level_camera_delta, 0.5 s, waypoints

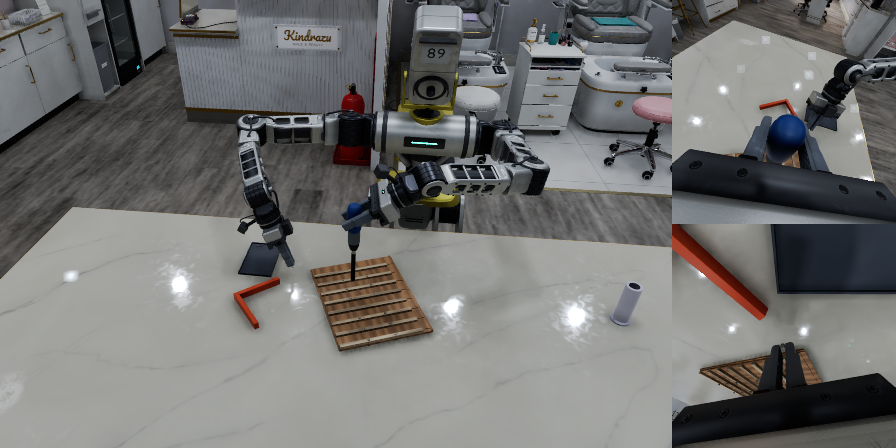R -125 884 1109, 37 91 -18, -3 20 98, 6. L 30 661 982, -85 53 1, 1 0 100, 34. Base. Camera 940, 0 57 82, 100 0 0

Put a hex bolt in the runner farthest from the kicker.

R598494481491480568494 L500499500500500500466 B500500500
